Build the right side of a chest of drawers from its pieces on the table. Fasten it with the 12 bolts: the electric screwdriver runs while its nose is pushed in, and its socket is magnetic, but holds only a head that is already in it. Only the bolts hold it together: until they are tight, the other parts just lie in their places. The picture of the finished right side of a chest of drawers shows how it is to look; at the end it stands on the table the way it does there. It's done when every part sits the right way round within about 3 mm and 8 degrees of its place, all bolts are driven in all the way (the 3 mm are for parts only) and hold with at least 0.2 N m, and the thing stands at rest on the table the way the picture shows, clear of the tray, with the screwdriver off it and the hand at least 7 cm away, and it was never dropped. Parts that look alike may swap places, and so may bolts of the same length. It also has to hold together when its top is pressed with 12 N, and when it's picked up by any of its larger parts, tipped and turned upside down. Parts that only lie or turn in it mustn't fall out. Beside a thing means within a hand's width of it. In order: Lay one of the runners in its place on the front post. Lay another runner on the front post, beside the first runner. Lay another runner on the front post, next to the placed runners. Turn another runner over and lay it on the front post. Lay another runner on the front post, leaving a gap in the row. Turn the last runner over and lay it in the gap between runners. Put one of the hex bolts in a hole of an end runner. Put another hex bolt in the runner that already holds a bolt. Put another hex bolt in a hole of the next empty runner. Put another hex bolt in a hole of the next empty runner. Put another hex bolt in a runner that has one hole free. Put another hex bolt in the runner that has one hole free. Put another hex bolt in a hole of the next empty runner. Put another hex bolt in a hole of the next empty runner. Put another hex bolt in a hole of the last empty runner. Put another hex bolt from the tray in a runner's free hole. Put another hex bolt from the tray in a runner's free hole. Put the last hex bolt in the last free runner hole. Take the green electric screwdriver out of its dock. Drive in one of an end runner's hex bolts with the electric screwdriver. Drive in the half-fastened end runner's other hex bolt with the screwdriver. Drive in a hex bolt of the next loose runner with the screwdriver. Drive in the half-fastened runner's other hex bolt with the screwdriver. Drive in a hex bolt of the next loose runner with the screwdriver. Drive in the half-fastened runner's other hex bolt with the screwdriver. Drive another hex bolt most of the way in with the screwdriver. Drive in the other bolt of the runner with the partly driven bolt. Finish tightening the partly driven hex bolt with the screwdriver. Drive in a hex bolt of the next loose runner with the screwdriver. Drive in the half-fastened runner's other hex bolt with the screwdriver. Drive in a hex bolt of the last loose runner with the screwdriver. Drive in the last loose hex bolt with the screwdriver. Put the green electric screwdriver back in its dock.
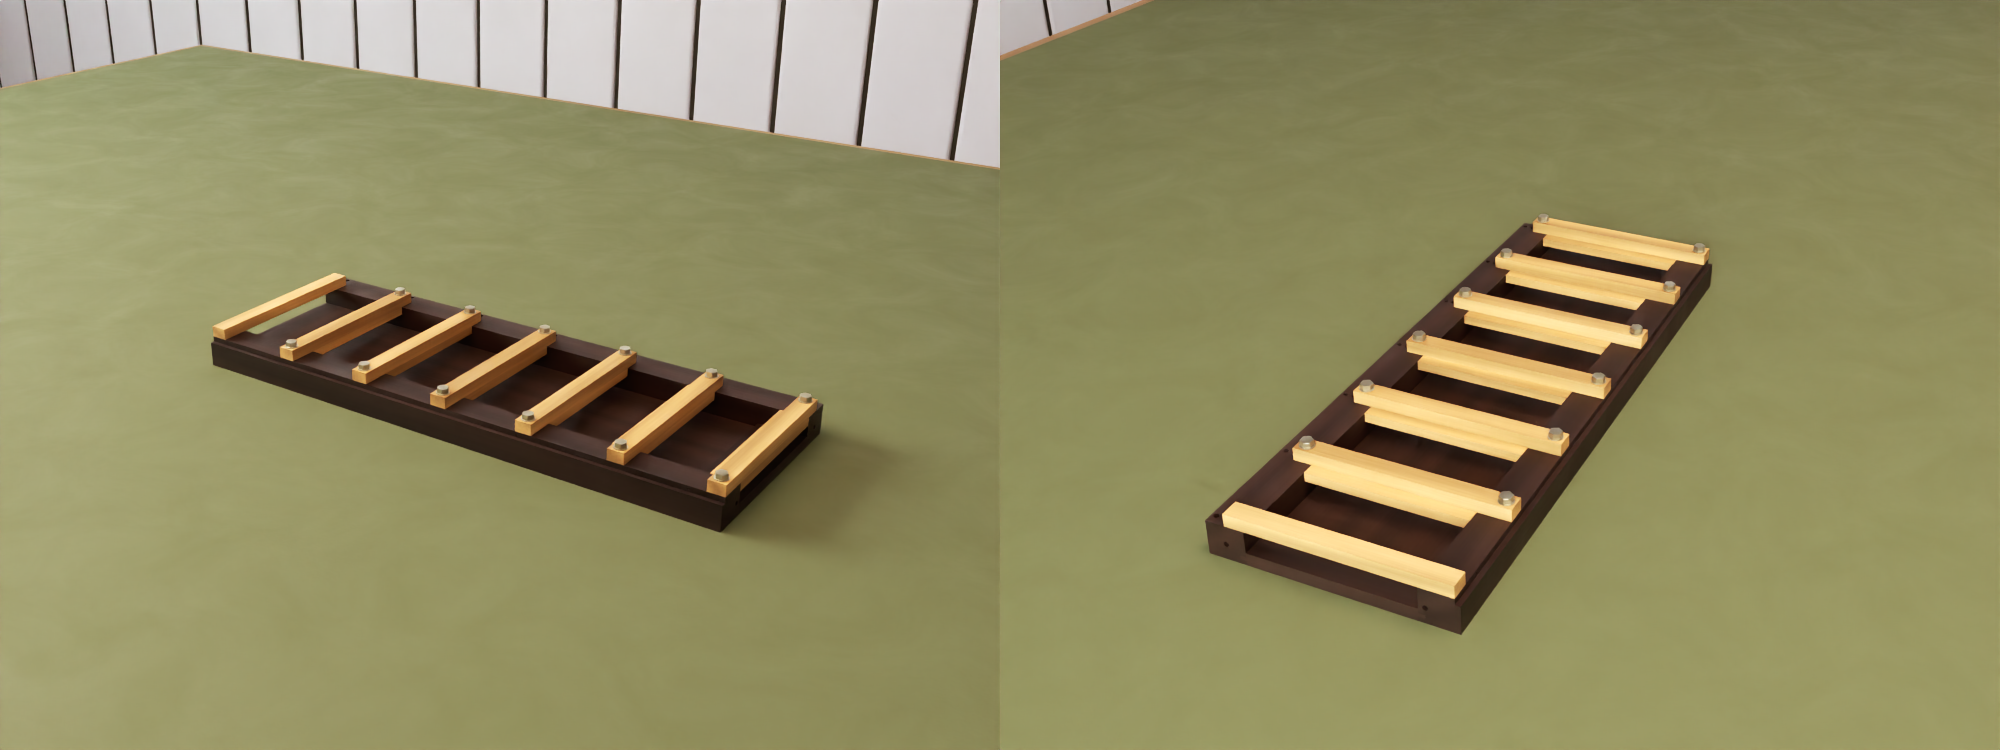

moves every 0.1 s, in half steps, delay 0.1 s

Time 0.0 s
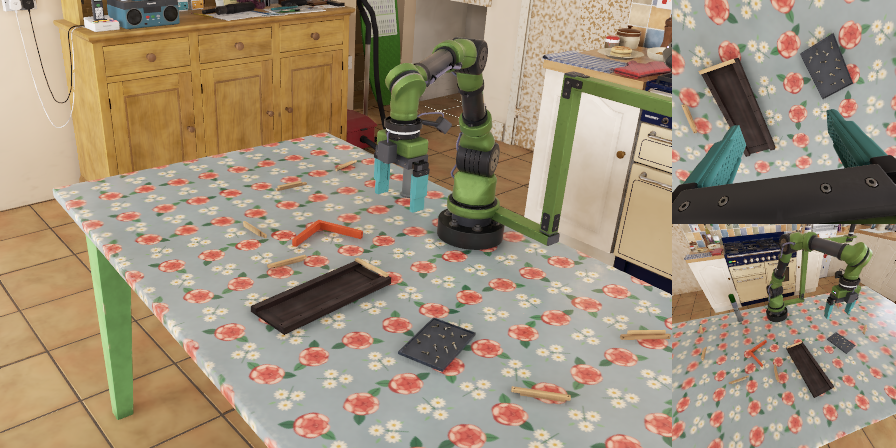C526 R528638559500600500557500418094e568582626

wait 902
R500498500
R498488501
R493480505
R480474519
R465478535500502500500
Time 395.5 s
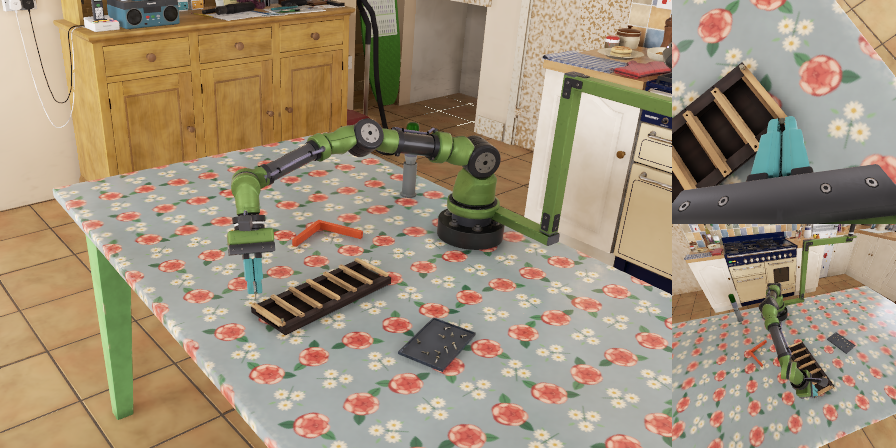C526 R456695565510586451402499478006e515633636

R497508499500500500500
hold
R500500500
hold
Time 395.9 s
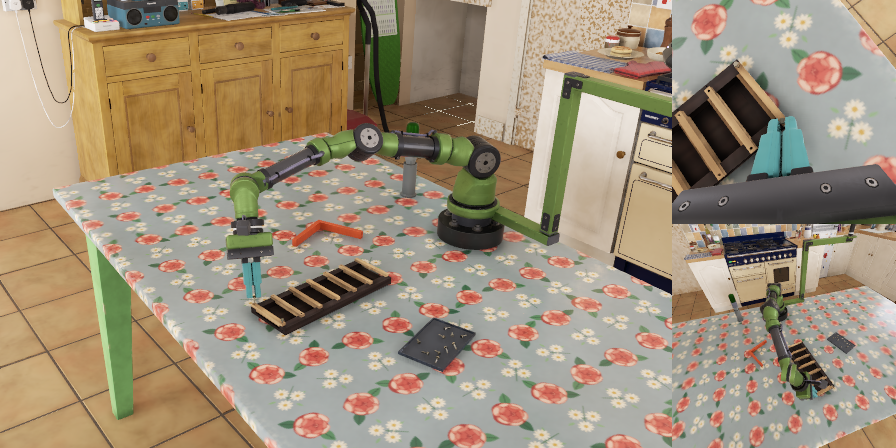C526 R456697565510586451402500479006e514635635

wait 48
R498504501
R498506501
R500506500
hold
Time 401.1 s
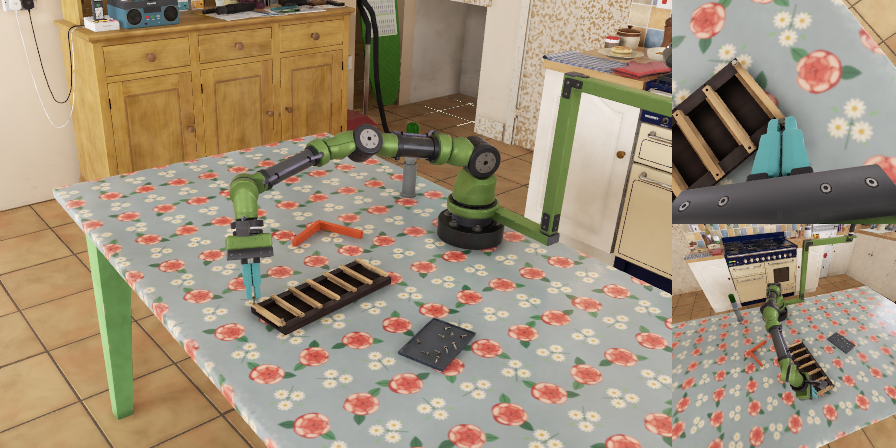C526 R455698565510586451402500479006e514635635

R500504500
R500504500
R500506500
hold
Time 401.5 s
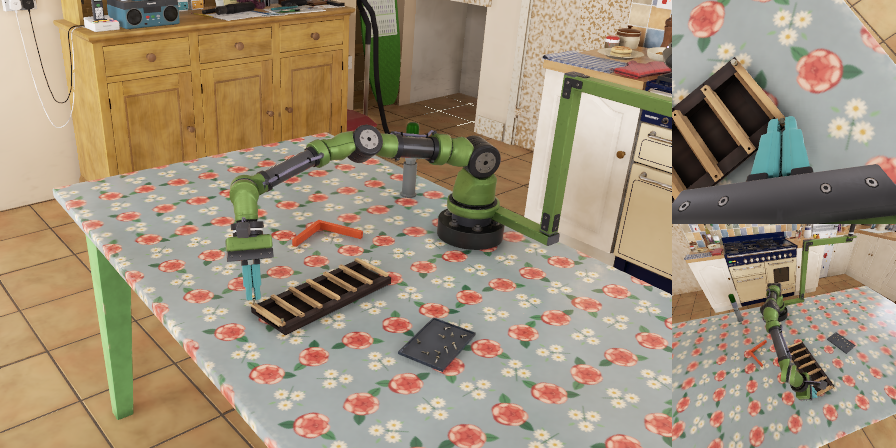C526 R455698565510586451402500479006e514636635

R500504500
hold
R500500500
hold
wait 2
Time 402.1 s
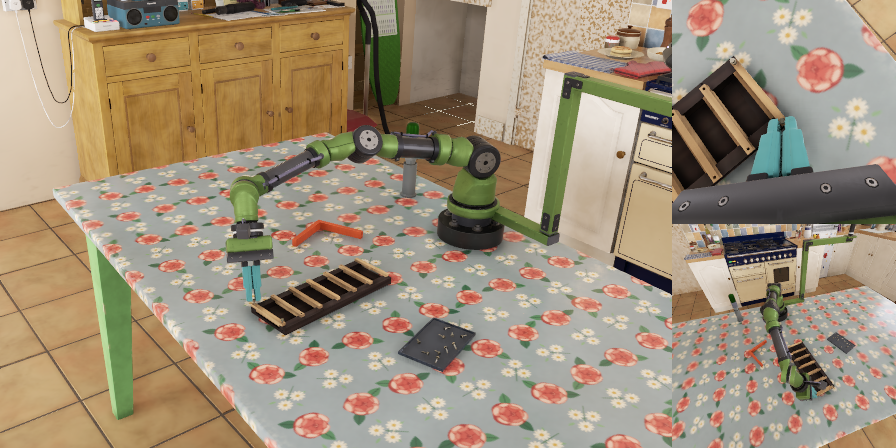C526 R456699565510586451402500479006e514636635

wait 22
R501500502
R501502502
hold
R500502500
R500502500
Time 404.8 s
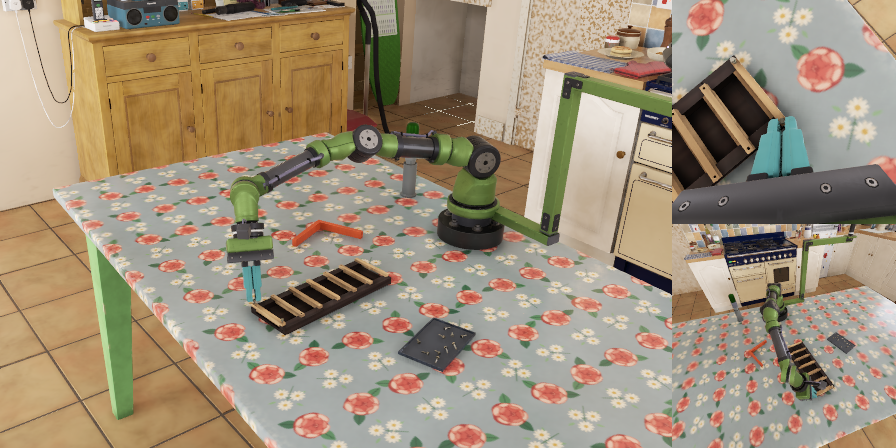C526 R456699565510586451402500479006e514636635

hold
hold
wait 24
R500500500500500500515
hold
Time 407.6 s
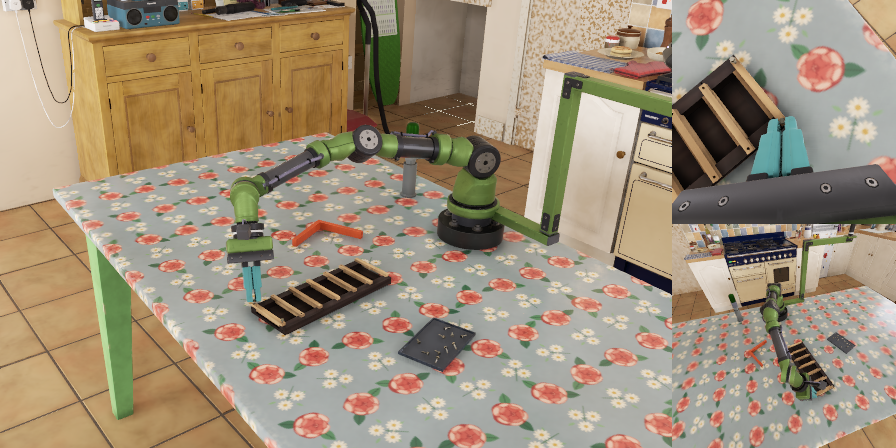C526 R456699565510586451402500479006e514636635

R500500500500500500507
hold
hold
hold
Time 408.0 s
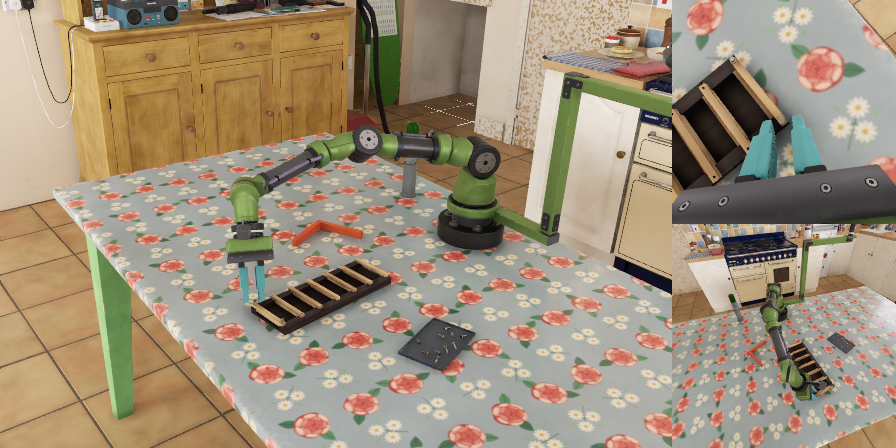C526 R456699565510586451402500479021e514636635

hold
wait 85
R500498500
R502488499
R509476496502500499500
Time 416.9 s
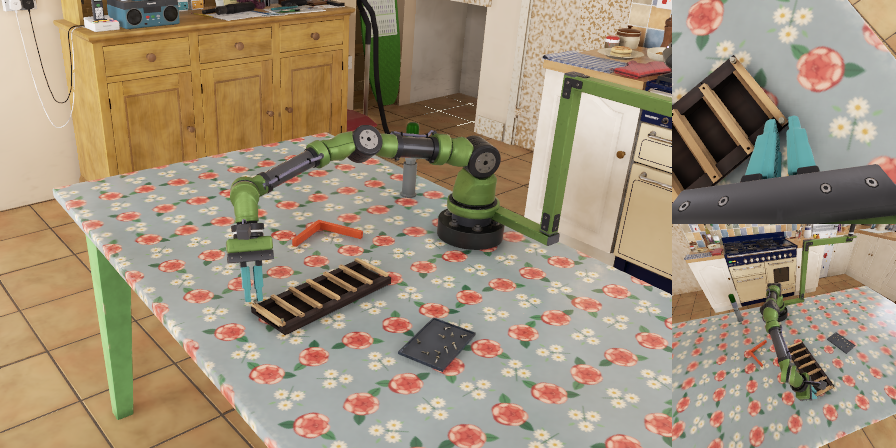C526 R456699565510587451402500479013e514636635

R524464490504500500500
R542456482507500501500
R567458474512502502500
R586464468516502502514
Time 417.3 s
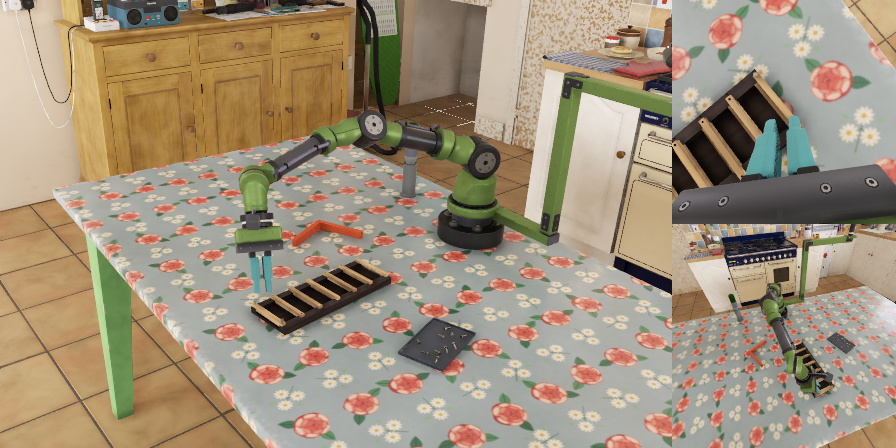C526 R463691562510589454402500479013e516627636

R595472464519502503500e541428485
R595482464520502502500
R596490461519502503500
R598494460519502503500
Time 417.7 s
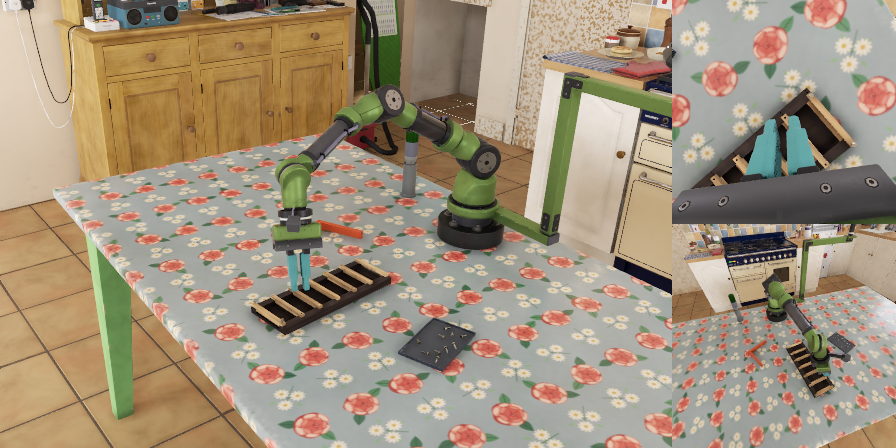C526 R483686555507594467402500481013e525611633

R602498459519502503500
R602502459520502502500
R601504457520502502500e544488451
R599508458519500503500
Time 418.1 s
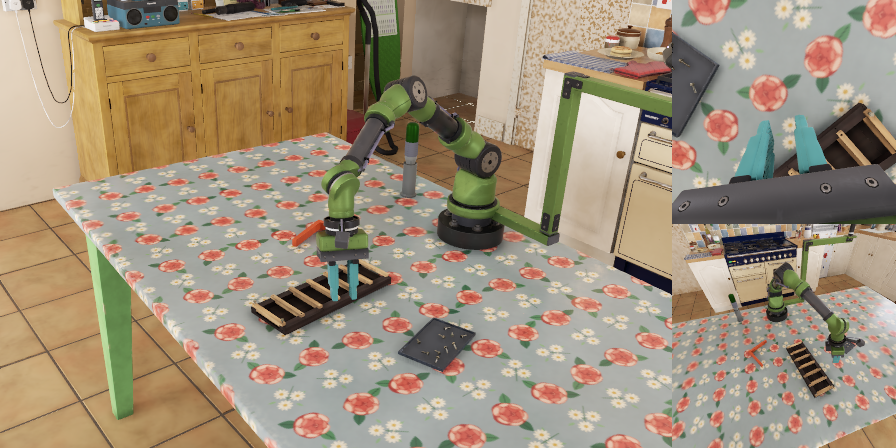C526 R505686546504598481402501483027e536604623

R599516458519500503500
R598522460519502503500
R596530461517502504500
R586536463516502502500
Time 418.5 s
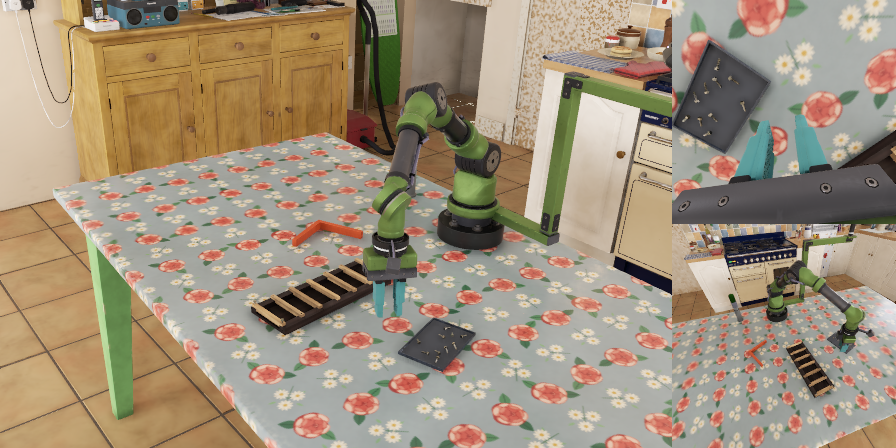C526 R526690537501600494401500484027e546604612

R564540473512502502500
R542540482508502503500
R522532491505500502500
R511524495
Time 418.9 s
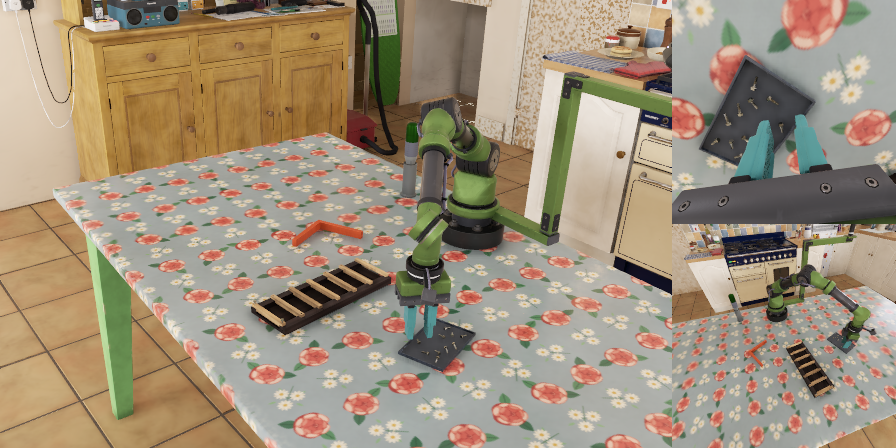C526 R539698532499600503401499485027e553609601

R503516501
R503510501
hold
R500502500
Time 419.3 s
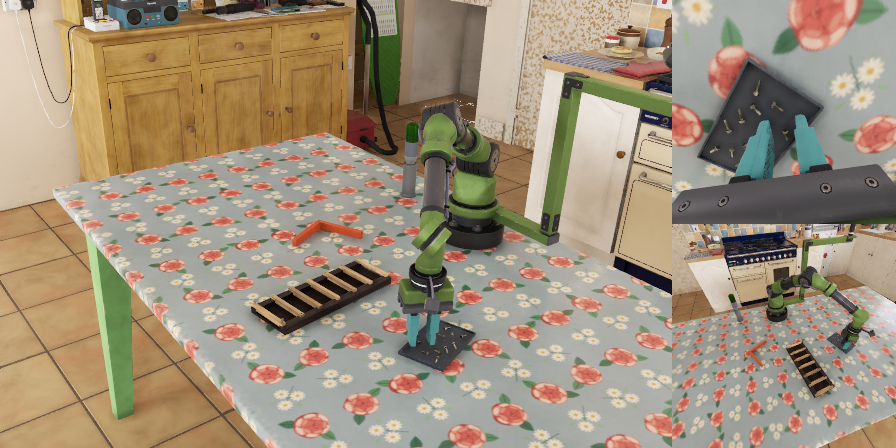C526 R540701532499600503401500485027e553611600

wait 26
R500500500500500500486
hold
hold
hold
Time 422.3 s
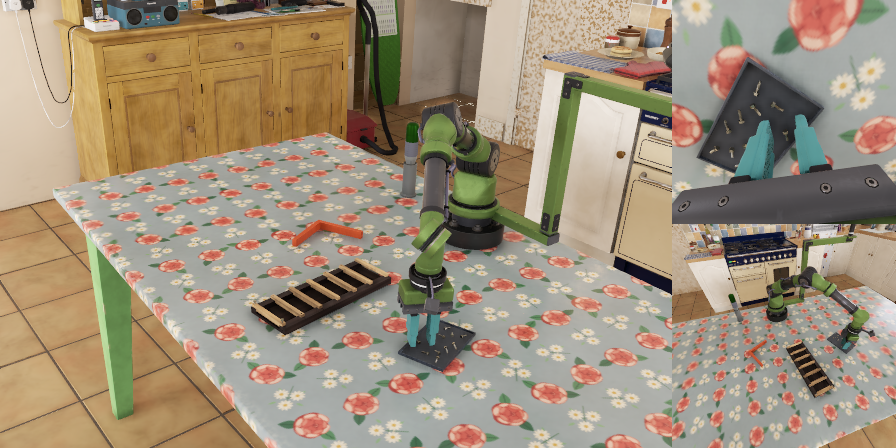C526 R540701532499600503401500485022e553611600

hold
hold
R500502500
R501510502
R501516502
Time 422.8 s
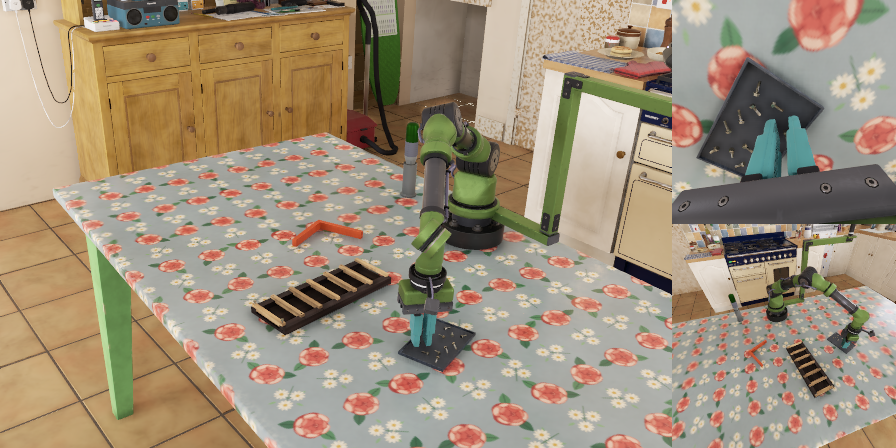C526 R540702532499600503401500485013e553611600

R500514500
R500508500
hold
hold
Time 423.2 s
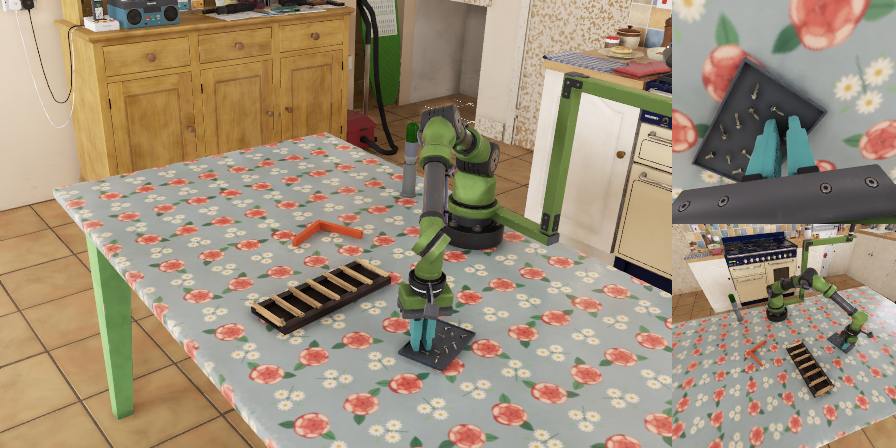C526 R540704532499600503401500485013e553612599

R500500500500500500487
hold
hold
hold
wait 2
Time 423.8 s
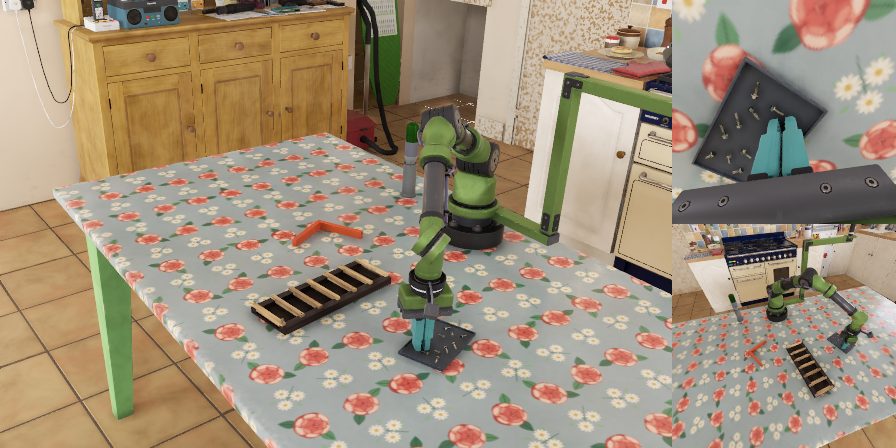C526 R540704532499600503401500485006e553612599

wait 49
R498494501500498500500e494500502
R498484501503494501500
R493476503504482505500
R488472507508470508500
R482474510510458509500
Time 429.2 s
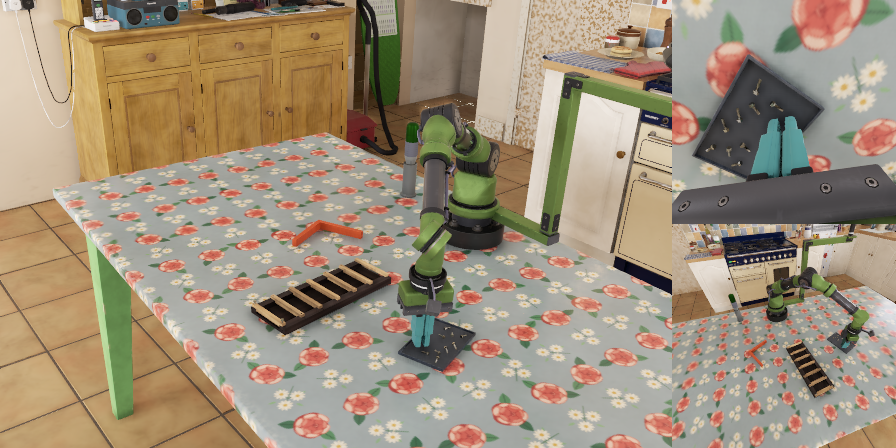C526 R539701533497600505402498478006e553612600

R479478511513450510500
R475482513515446511500
R475484513517444510500
R475484513521444508500
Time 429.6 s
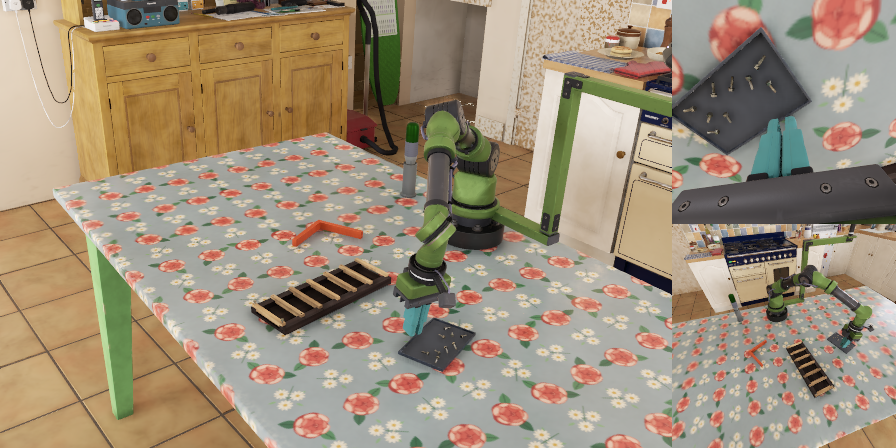C526 R535696535487599511416495446006e555610600

R475486513523444508500
R473490514523444508500e500506496
R473490514524446505500
R471490514526446504500
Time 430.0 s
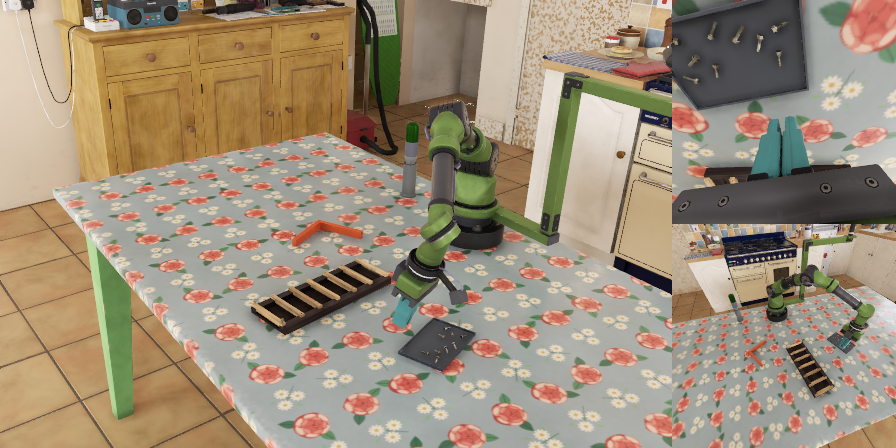C526 R529693538475595518446502416006e556610599

R474492515528446503500
R470492517531448502500
R470492515533450501500
R470492515533450501500
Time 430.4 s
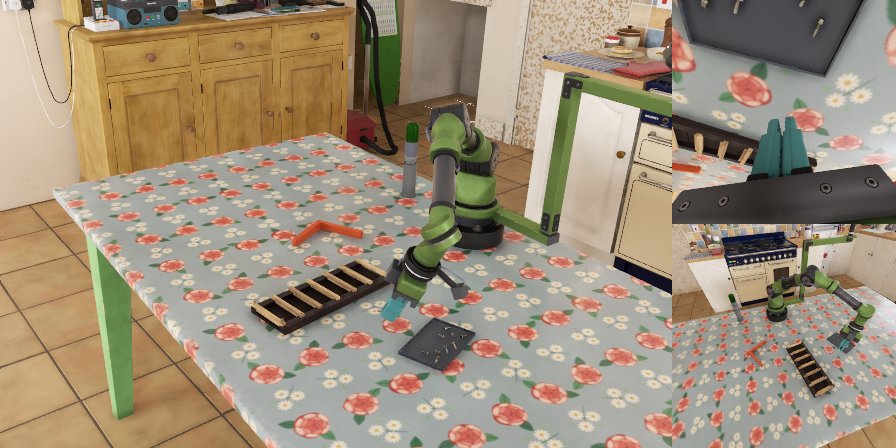C526 R523691541464590525483520404006e557611598

R472494516534450498500
R470494517536452498500
R470492515536452498500
R469492513538454497500
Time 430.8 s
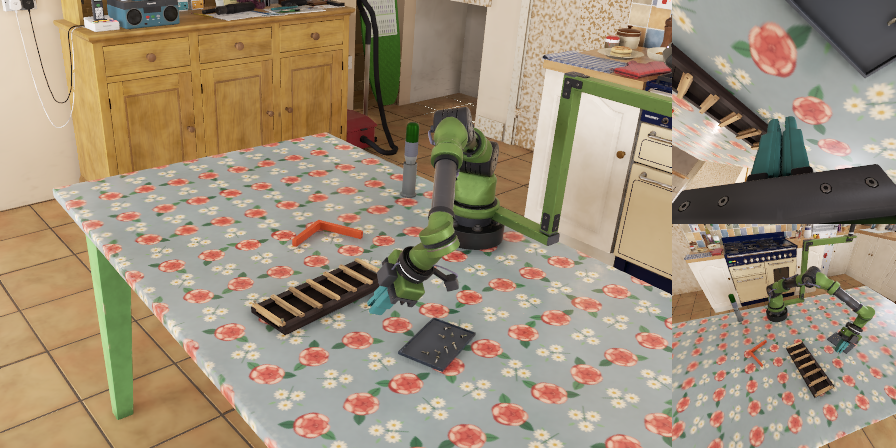C526 R516690544454583532518544412006e559613596

R469492513540456496500
R469494513542458495500
R469494513543458495500
R468496512545458494500
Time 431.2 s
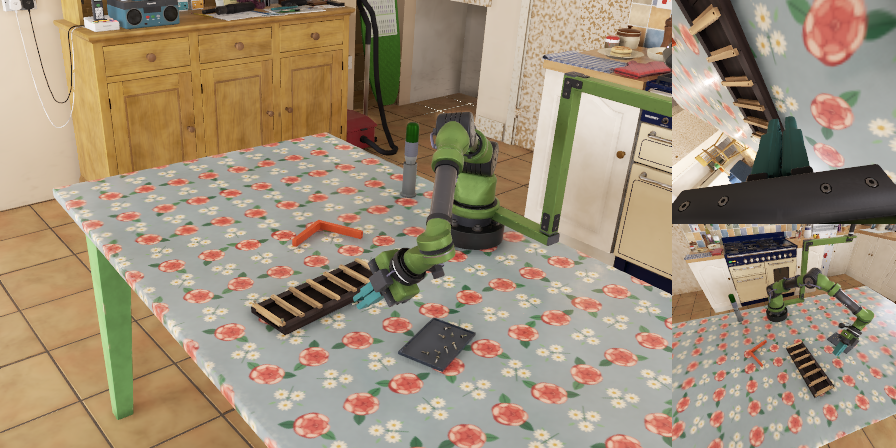C526 R510688547444574538545565439006e560614595

R468494512545460494500
R468494512547464493500
R469494509548464490500
R469494509548466490500
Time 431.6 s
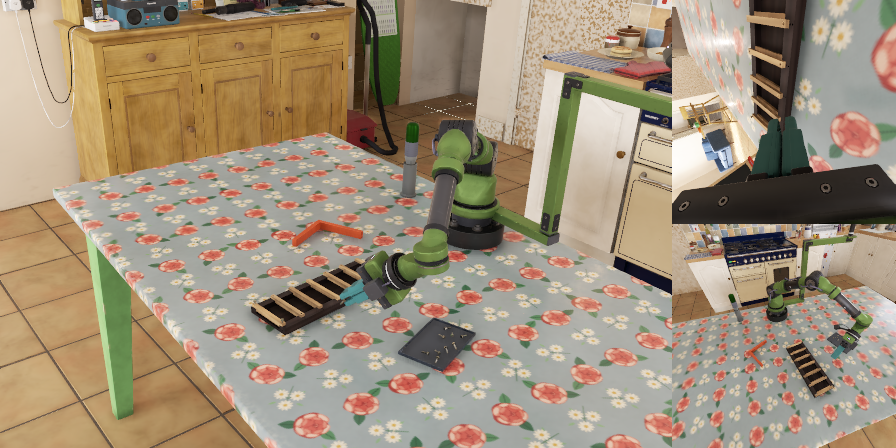C526 R503687550435563543561577479006e561618592

R468496512548468490500
R470498511550470490500
R469498509552470489500
R470498506554472488500
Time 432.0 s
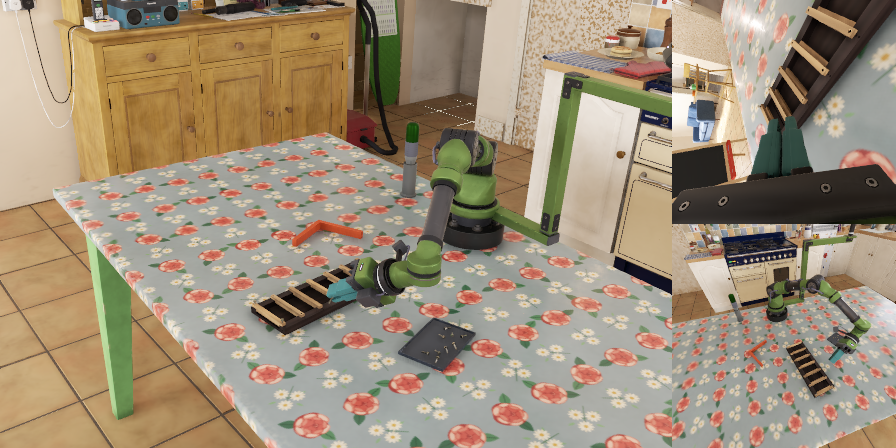C526 R496686552428551547566572523006e561622590

R469500504554474488500
R469502504554476488500
R467502505555478487500e491536493
R467506505555480487500
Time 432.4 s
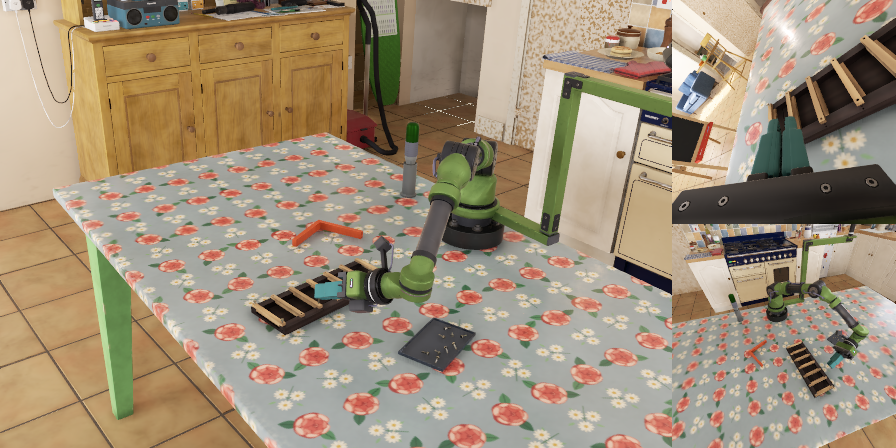C526 R489686553422538551563549560006e561629588

R469512504553484486500
R475516502547486489500
R479518502539490490500
R486518502527492493500
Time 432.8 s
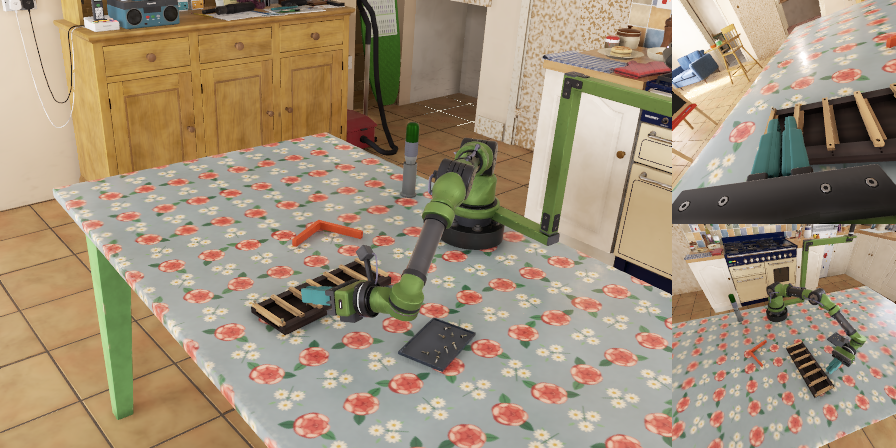C526 R482688554419525553557515581006e560639586

R490518502517496495500
R494514501510498498500
R498510501
R500506500
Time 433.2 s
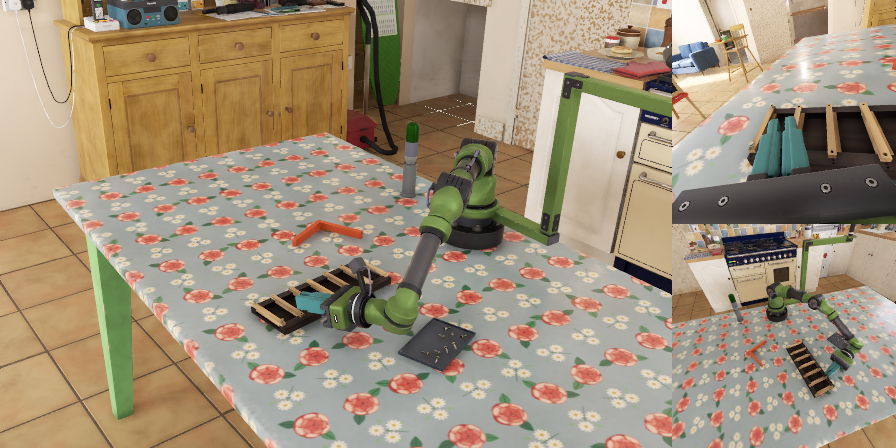C526 R480692554418520553555500584006e559645585

hold
hold
hold
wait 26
R500504500
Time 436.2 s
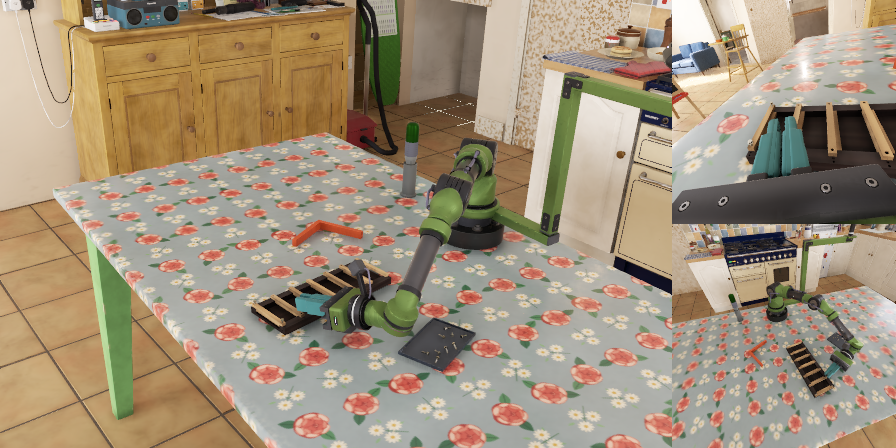C526 R480693554418520553554500584006e559646585

R500506500
R501506502
R501506502
R500508500
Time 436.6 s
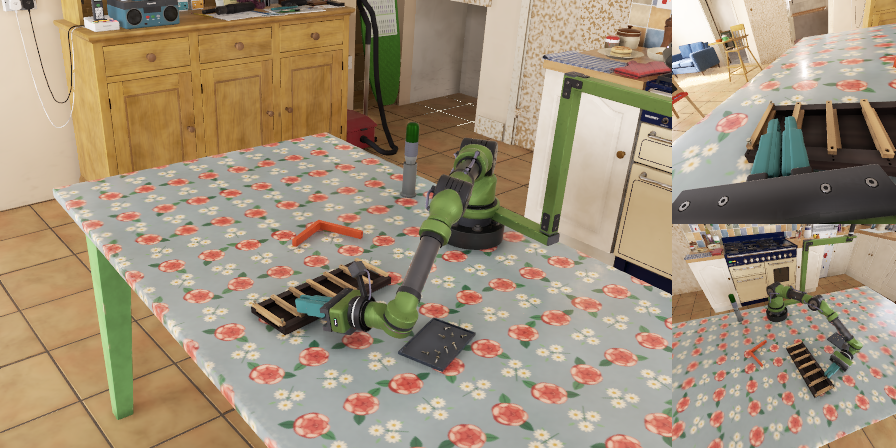C526 R480693555418520553554500584006e559646585

R500508500
hold
hold
hold
hold
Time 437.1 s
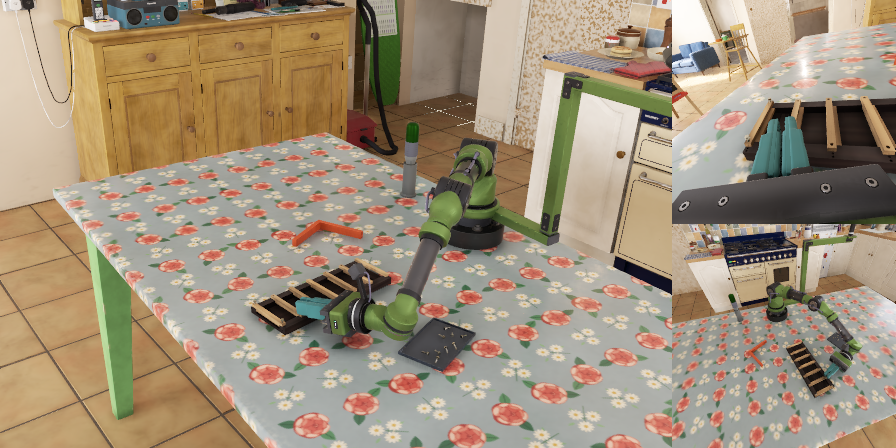C526 R480695555418520553554500584006e559647585

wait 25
R499502498
R499504498
R498506501
hold
hold
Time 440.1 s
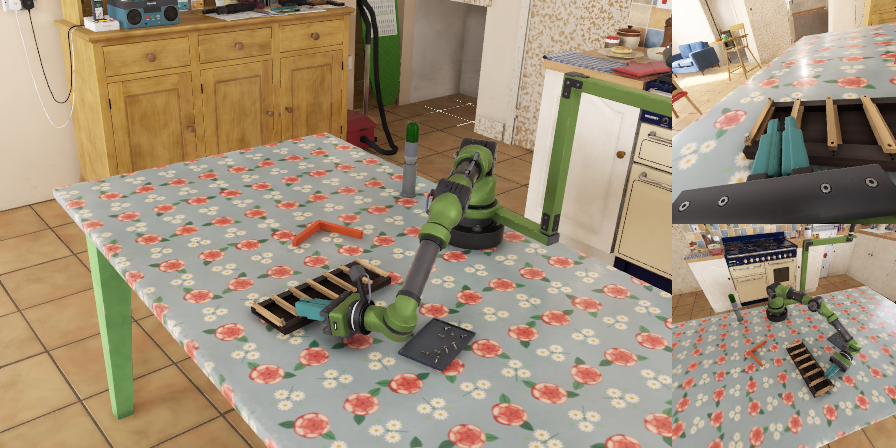C526 R480695555418519553554500584006e559648585

R500502500
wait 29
R500502500500500500515
hold
R500502500499500498507
hold
hold
